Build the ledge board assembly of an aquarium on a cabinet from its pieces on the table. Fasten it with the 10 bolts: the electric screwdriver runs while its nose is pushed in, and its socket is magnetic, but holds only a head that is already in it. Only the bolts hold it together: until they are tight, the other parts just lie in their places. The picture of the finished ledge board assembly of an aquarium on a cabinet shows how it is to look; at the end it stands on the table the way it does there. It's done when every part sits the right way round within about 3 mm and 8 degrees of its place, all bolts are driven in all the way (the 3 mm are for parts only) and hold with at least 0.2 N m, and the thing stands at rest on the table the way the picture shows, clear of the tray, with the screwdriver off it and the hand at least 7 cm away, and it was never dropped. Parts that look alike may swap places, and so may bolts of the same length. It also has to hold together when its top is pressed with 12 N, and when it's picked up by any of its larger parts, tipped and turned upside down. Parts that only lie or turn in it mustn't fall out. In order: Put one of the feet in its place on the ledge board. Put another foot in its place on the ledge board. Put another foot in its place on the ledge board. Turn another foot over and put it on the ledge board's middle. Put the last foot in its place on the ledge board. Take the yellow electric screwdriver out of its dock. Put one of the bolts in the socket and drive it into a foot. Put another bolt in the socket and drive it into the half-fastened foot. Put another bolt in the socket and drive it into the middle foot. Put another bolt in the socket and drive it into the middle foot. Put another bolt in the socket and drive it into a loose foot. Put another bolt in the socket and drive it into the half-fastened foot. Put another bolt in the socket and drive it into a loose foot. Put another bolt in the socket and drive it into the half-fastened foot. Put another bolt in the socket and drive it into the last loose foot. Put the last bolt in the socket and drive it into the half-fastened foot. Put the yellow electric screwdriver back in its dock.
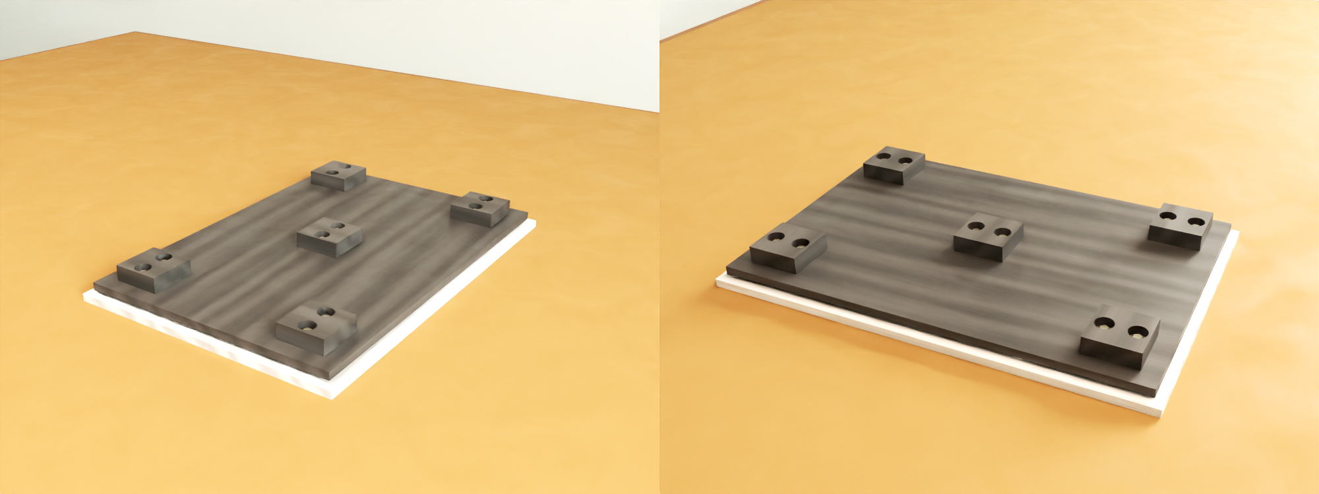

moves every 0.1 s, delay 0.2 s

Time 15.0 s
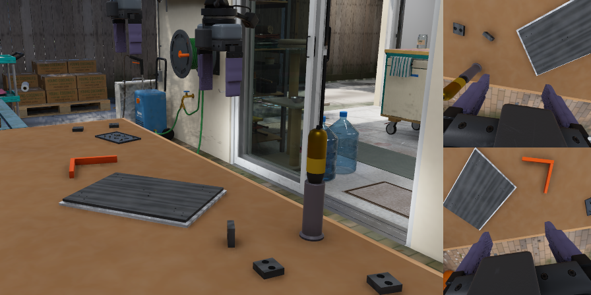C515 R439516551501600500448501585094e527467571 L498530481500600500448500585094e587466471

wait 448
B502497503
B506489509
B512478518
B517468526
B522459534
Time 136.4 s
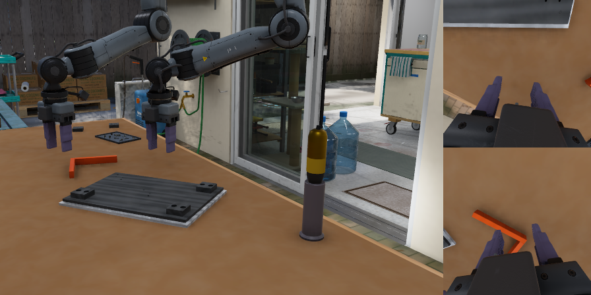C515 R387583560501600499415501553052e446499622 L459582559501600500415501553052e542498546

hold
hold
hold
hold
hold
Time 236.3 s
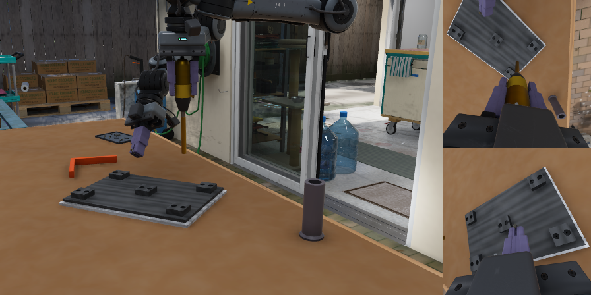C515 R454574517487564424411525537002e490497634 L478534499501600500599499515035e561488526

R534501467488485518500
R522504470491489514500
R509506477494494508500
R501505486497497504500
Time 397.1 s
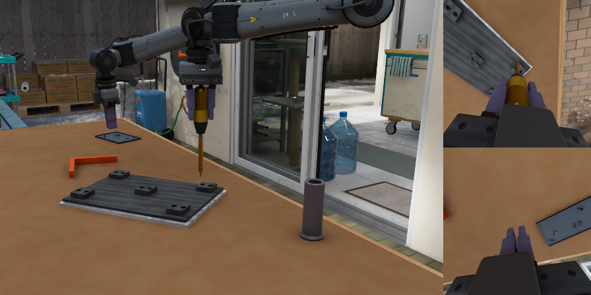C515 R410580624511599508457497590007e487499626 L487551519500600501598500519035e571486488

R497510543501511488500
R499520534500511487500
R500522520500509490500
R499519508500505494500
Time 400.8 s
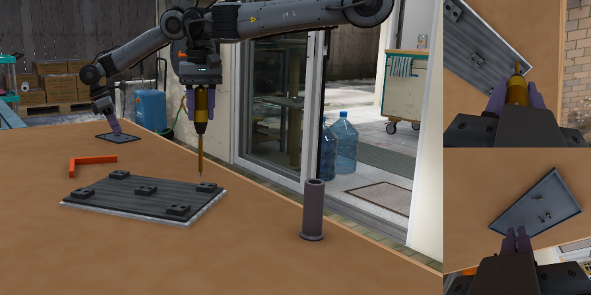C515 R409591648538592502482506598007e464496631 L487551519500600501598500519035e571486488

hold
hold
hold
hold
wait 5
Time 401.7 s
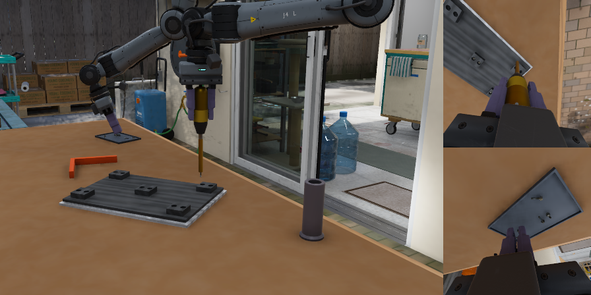C515 R409591648538592502482506598007e464496631 L487551519500600501598500519035e571486488

hold
hold
hold
hold
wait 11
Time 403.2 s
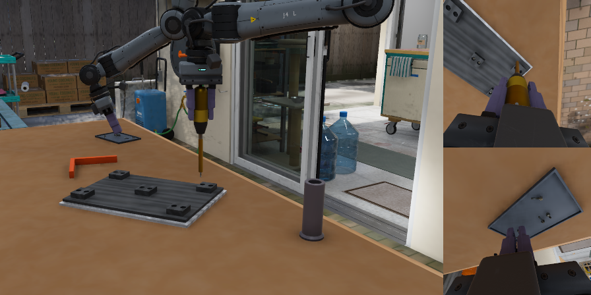C515 R409591648538592502482506598007e464496631 L487551519500600501598500519035e571486488

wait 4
L500499499
R505501501 L501501495
R512502502501500500500 L503502491
R518503502502500500500 L504504488
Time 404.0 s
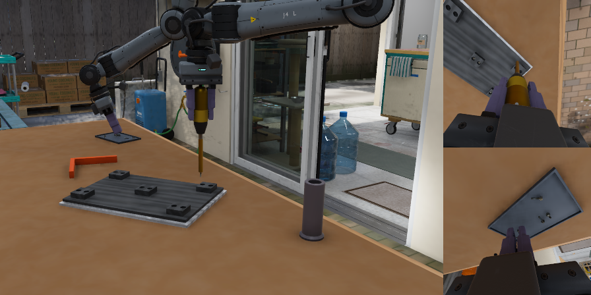C515 R409591648538592502482506598007e465496631 L486551518500600501598500519035e571486489

R520504503503500501500 L503504486
R515504504503500501500 L502505490
R511505503 L501505496
R505505501501500500500 L500504499
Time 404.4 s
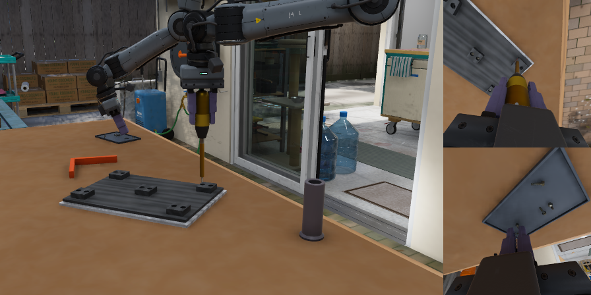C515 R417592649538593505482502598007e473497632 L488553513500600501598500519035e574485492

R503505500 L500502499
R501504500
R500503501 L499500500
R499502500
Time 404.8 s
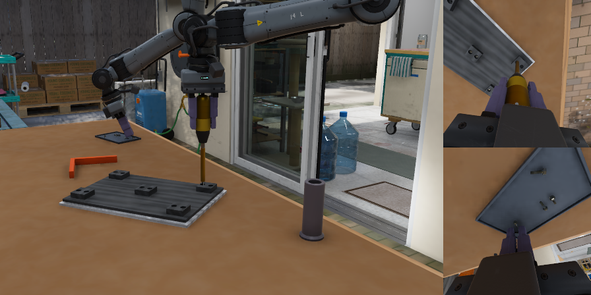C515 R419594650538592506482501598007e474497632 L488555513500600501598500519035e574485491

R499502500 L499500499
L500500498
L500500498
R500501500 L501500499
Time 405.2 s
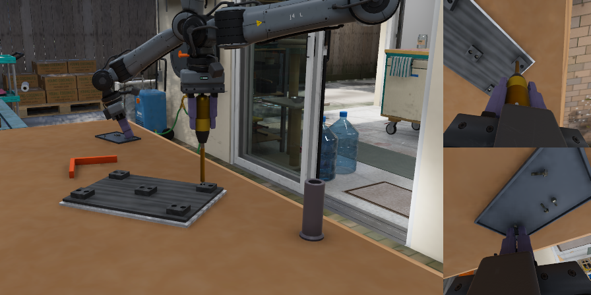C515 R419595650538592506482501598007e473497633 L488555512500600501598500519035e574485491

R499502499 L501499500
R499502500 L501499501
L499499501
L498499500
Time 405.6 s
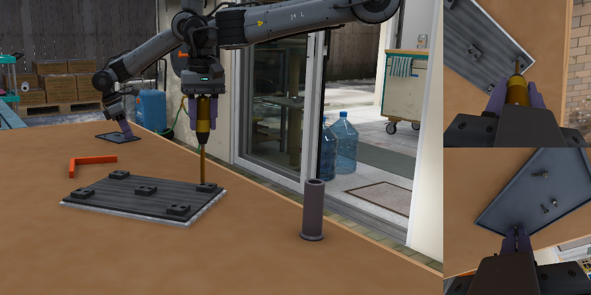C515 R419596650538592506482501598007e473497633 L488555512499600501598500519035e574484490

L498499499
L500499498
L502500498
L501500499
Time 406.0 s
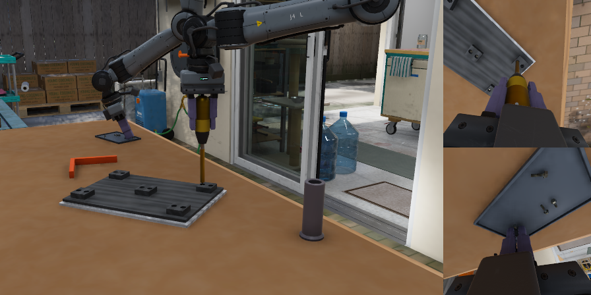C515 R419596650538592506482501598007e473497633 L488555512500600501598500519035e574485492

L500499501
hold
L499499500
hold
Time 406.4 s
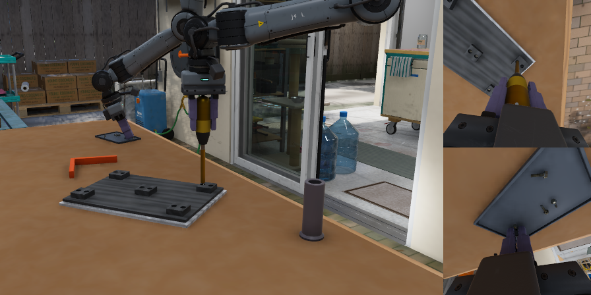C515 R419596650538592506482501598007e473497633 L488556512500600501598500519035e574484490

R500502499500500500493
hold
hold
hold
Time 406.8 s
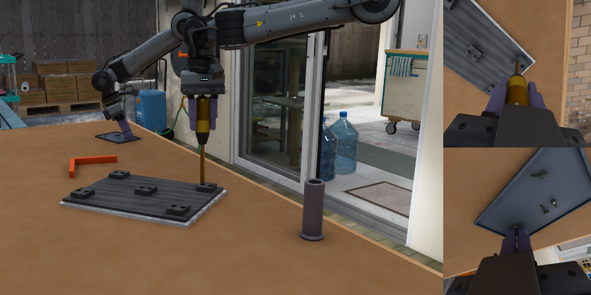C515 R419596650538592506482501598007e473497633 L488556512500600501598500519035e574485490

hold
hold
hold
hold
hold
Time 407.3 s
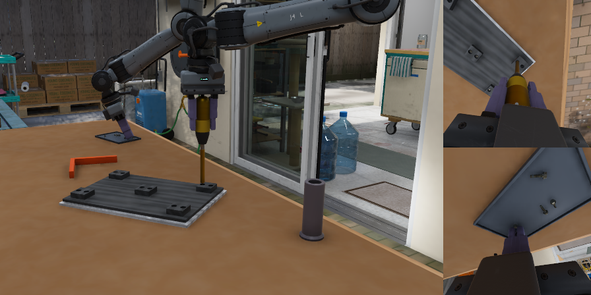C515 R418596650538592506482500598002e473497633 L488556512500600501598500519035e574485490

hold
hold
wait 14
R501498499
R501490499 L500501499
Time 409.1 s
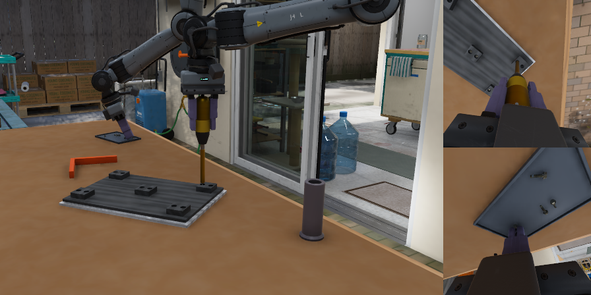C515 R418596650538592506482500598002e473497633 L488556512500600501598500519035e574485490

R500478499498499501500 L500502499
R499465496496497503500 L500502499
R499465486494495504500 L500502500
R500479468493494505500 L501503500
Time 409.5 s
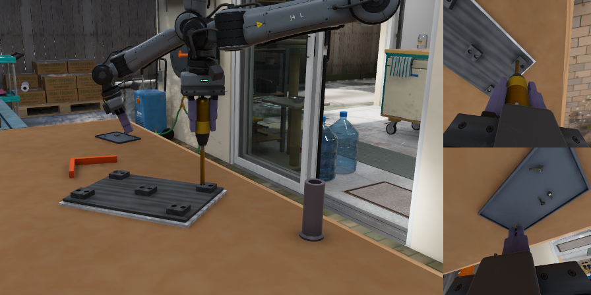C515 R418586649535594504480503598002e479498629 L488557512500600501598500519035e574485490

R498491454492493506500 L501504500
R496496448492493506500 L501505500
R494499448493493506500 L501505500
R494501449493494507500 L500504500
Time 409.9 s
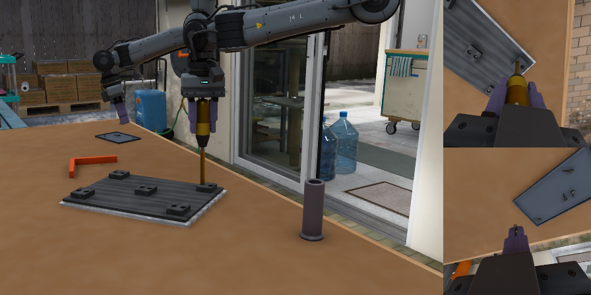C515 R417580628525597496468512594002e485499617 L488558512500600501598500519035e573485489

R494501449493494507500 L500504500
R493501448493493507500 L500504501
R492500446493493507500
R494499445493494507500 L500505501
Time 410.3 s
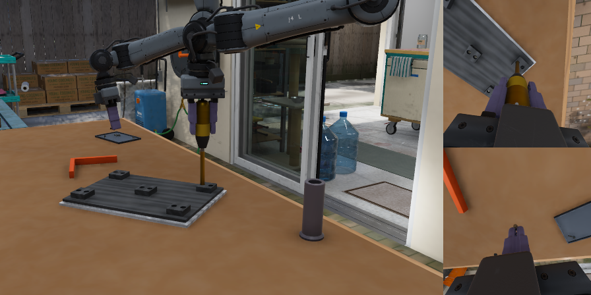C515 R413580605516598488457518589002e489499610 L488558512500600500598500520035e573485490

R495499444492494507500
R495501446492494506500 L501505501
R495501445493494506500
R496499447493494507500 L501505501
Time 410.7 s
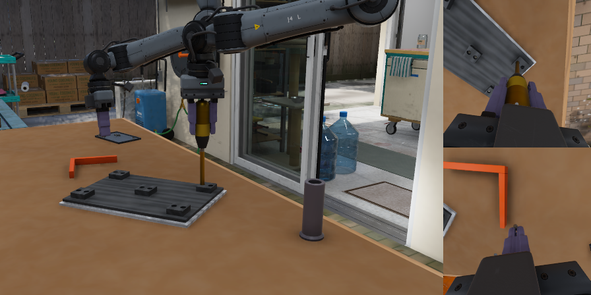C515 R411580580508597479447522582002e490499607 L488558512500600500598500520035e573485491

R498498447493494507500 L500506500
R499499448493494507500 L501507500
R500499448493493507500 L501506501
R501500450492493508500 L502507499
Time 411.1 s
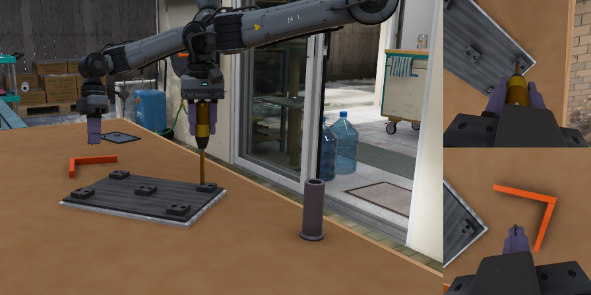C515 R409580559501595470438524575002e489498605 L488559512500600502598500520035e573485490

R507499452492493508500 L501506499
R519499457492493509500
R531499464493493510500 L501506499
R541499474494493510500
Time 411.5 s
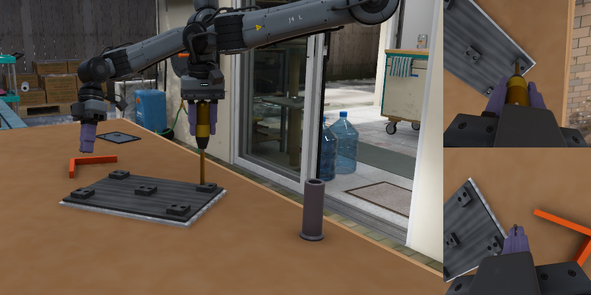C515 R415579535492590458426523563002e489498604 L488559513500600501598500520035e573485490

R546499481494494510500 L501507499
R549500485494494510500
R548499489495494509500
R548498489495495509500e532491516
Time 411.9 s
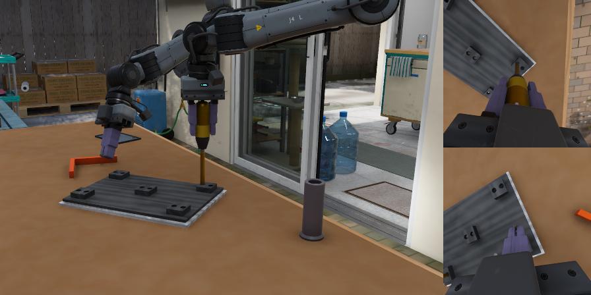C515 R432579527484585450418517555002e502497612 L488559513500600501598500521035e572485488

R549497490495495509500 L501508502
R548497488495495509500 L501507500
R541504491495495509500 L501507500
R533515492495495509500
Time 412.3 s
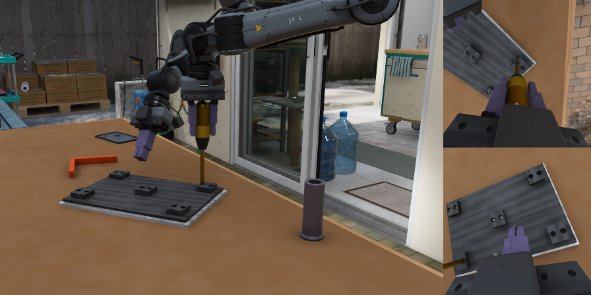C515 R454578521477578442412509547002e515493618 L488559512500600500598500519035e572485487

R522522496496496508500
R509522498498497504500
R502519502500499501500
R500512499
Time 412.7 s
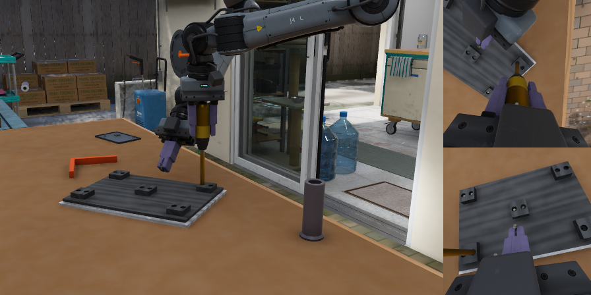C515 R464586519472572437409501542002e515493619 L488559513499600500598500519035e572485487

R502509502
R500505500 L501507498
L501505500
R500501499
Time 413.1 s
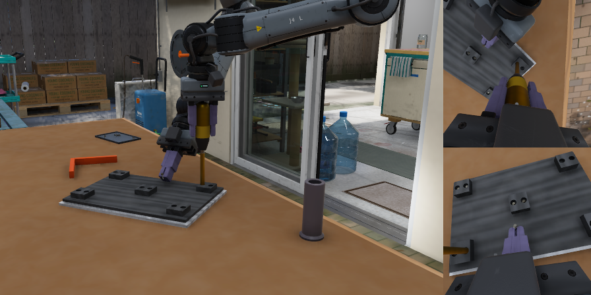C515 R464590519472572437409501542002e513494617 L488559513500600501598500519035e572485487

R501502501
R500502499 L501505498
hold
R500502498
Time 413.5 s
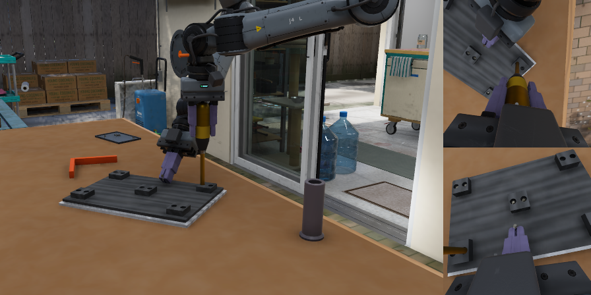C515 R464591519472572437409501542002e513494616 L488559512499600501598500520035e572485487

R500502500
R500502500
hold
hold
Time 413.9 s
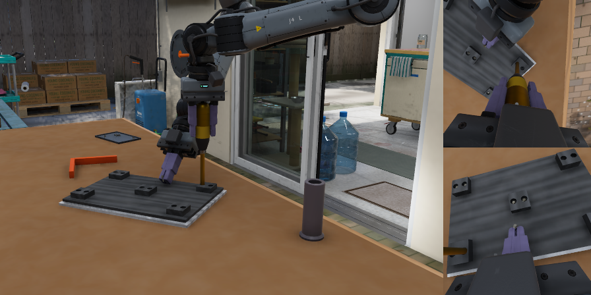C515 R464591518472572437409501542002e512494616 L488559513499600501598501520035e572485487

hold
hold
hold
L501506499
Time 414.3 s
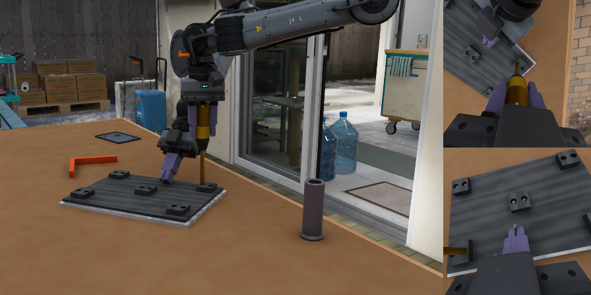C515 R464591518472572437409501542002e513494616 L488559512500600502598500519035e572485487

L501505499
hold
L501505498
hold
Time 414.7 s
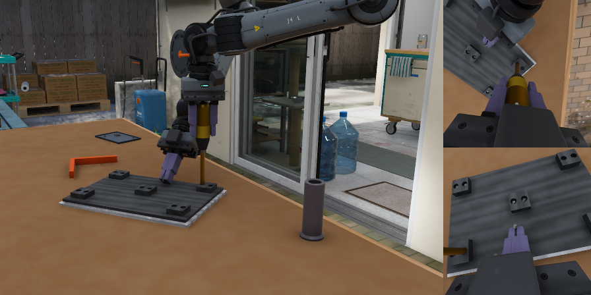C515 R464591518472572437409501542002e513494616 L488559512500600501598500518035e573485488

hold
hold
hold
L501506501
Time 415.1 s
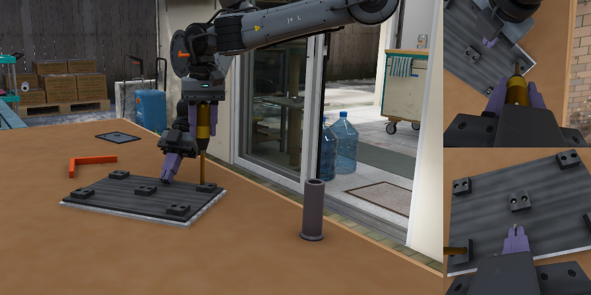C515 R465591518472572436409501541002e513494616 L488559512499600500598501520035e573485489

L501502500
L501498501
L500495500
L500492501
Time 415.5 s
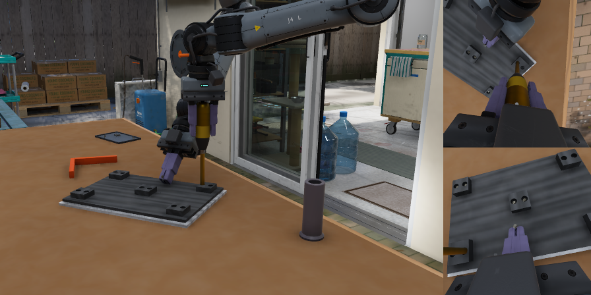C515 R464591518472572436409501542002e512494616 L488558512500600500598500520035e573485490

L500484500
L501476500
R500499501 L499468500500501500500e507497523
R500492502500500500500 L494458501500503499500
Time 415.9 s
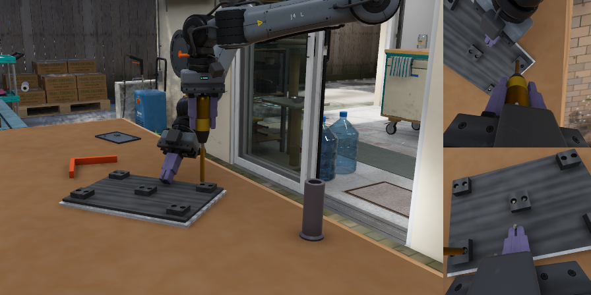C515 R464591518472572437409501542002e513494616 L488550512500600501598500519035e575484493

R501486502496500502500 L486463503501508499500e491506534
R502485504492500504500 L478479506502514500500
R502485505489500505500 L475492507501517500500
R502486505488500505500 L475499507501517500500
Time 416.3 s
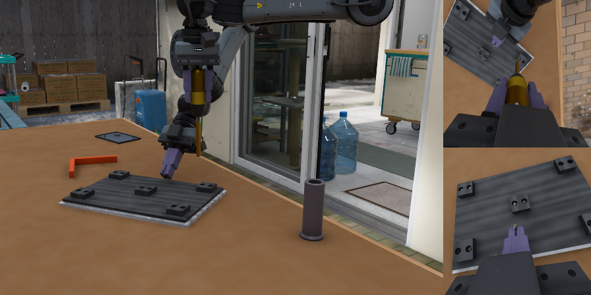C515 R465586520470568433409501541002e515493620 L483538514501600503600499507035e572487507

R501488504489500505500 L479501506502514500500
R501492504492500504500 L484500504502510500500
R501496502495500502500 L490500502501506500500
hold
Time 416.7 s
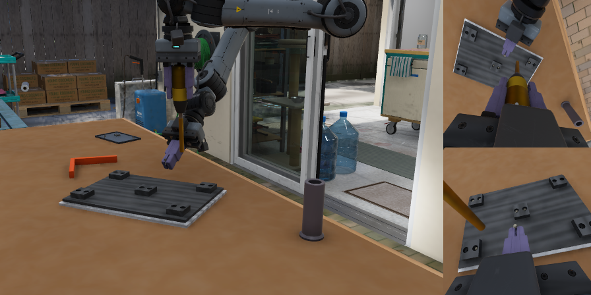C515 R466581522465554423409501541002e515492626 L473538517502600505599499484035e562491513

L500499500
hold
hold
hold
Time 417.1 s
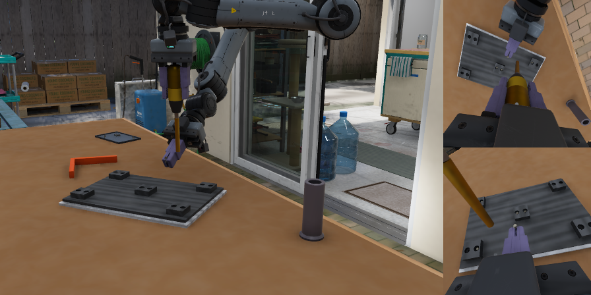C515 R466581522465553422409501541002e515492626 L472538517502600505599499483035e561492514

R500500500
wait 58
L499500501500501500500
L497500502499505500500
L495501503499509500500
L492501503499512501500
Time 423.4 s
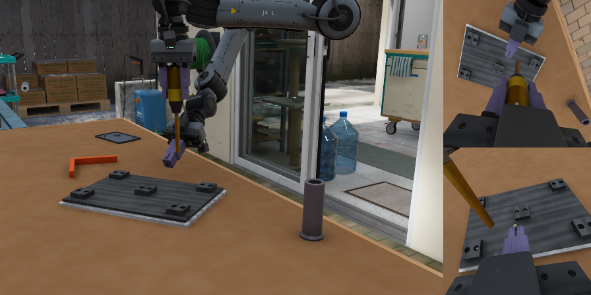C515 R466581522465553422409501541002e515492626 L472538517502600504598499480035e560492513

L491501505499514501500
L491502505499515501500
L491502505499514501500
L492502506498513501500
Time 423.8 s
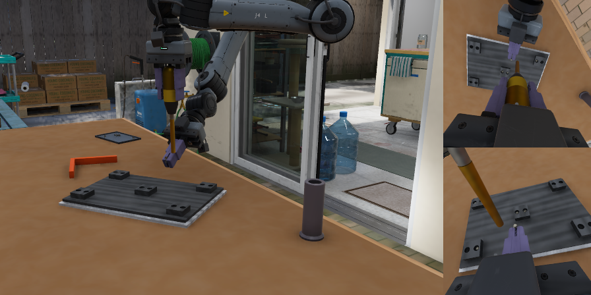C515 R466581522465553422409501541002e515492626 L468540519501600502592500460035e556494511

L492502505498512501500
L495504502500508501500
L497505502
L501503501500501500500
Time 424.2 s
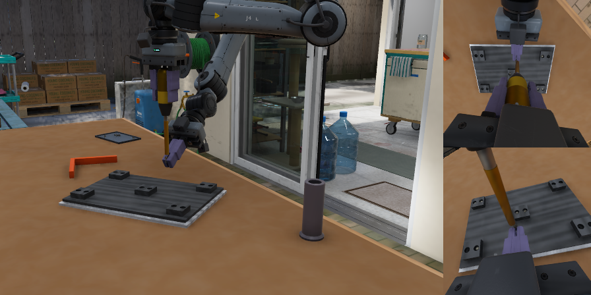C515 R466581522465553422409501541002e515492626 L465541521500600500584500445035e553495509

R500499500 L501501500
L500500501
L499500501
L498500500
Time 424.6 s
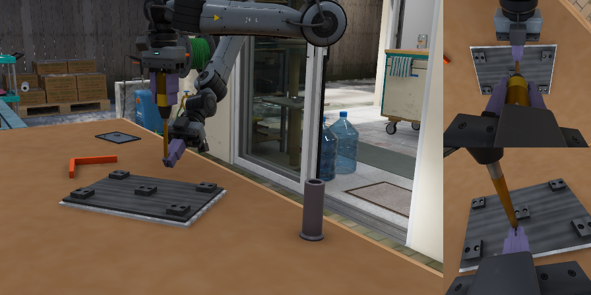C515 R466581522465553422409501541002e515492626 L465543522500600500583500444035e553495508

L498499499
R500500500 L499499499
L501499498
L502499498500501501500
